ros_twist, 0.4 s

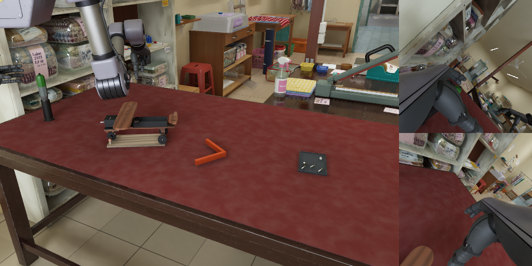R 451 -301 1002, 0 0 -100, 100 0 0, 96, tips 15 -12 123, 26 106 124, 5 106 125, -11 40 66, -27 38 59. L 431 216 1017, 3 -100 -1, -100 -3 -6, 96, tips 15 13 123, 26 -105 124, 5 -106 125, -16 -106 122, -39 -100 104. Base. Camera -994 -514 1391, 90 -3 -43, -4 -100 -1

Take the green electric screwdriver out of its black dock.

right_twist: {linear: {x: 0.000, y: 0.000, z: 0.000}, angular: {x: 0.00, y: 0.00, z: 0.00}}
right_gripper: {position: 0.096}
right_thumb: {thumb_x: 0.000, thumb_y: 0.000, thumb_z: 0.000}
right_index: {index_x: 0.000, index_y: 0.000, index_z: 0.000}
right_middle: {middle_x: 0.000, middle_y: 0.000, middle_z: 0.000}
right_ring: {ring_x: 0.000, ring_y: 0.000, ring_z: 0.000}
right_little: {little_x: 0.000, little_y: 0.000, little_z: 0.000}
left_twist: {linear: {x: 0.027, y: -0.003, z: -0.023}, angular: {x: 0.00, y: 0.00, z: 0.00}}
left_gripper: {position: 0.085}
left_thumb: {thumb_x: 0.000, thumb_y: -0.033, thumb_z: 0.003}
left_index: {index_x: -0.002, index_y: 0.019, index_z: 0.003}
left_middle: {middle_x: 0.000, middle_y: 0.021, middle_z: 0.000}
left_ring: {ring_x: 0.004, ring_y: 0.019, ring_z: 0.000}
left_little: {little_x: 0.003, little_y: 0.017, little_z: 0.008}
cmd_vel: {linear: {x: 0.000, y: 0.000}, angular: {z: 0.000}}
